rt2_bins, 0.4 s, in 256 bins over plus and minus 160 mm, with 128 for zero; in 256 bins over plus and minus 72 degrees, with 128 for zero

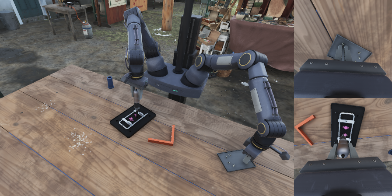R 524 -51 939, 0 0 -100, -4 -100 0, 34. L 514 551 787, 0 0 -100, 89 -46 0, 7. Base. Camera 1104 316 1474, -69 -36 -63, -48 88 2

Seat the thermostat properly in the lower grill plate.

0 128 128 130 128 128 128 255 128 128 128 128 128 128 235 128 128 128
